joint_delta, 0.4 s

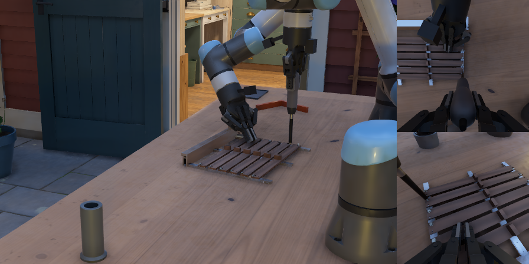R joints 16 27 106 103 63 39, 432 -58 38, -56 33 -76, 50 86 0, 6. L joints 50 13 98 111 90 42, 321 -96 195, 0 1 -100, -14 -99 -1, 34. Camera 13 1418 513, 35 -89 -29, -93 -37 1

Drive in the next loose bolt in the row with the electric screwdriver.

R501502503505500501502 L497503495497499497490
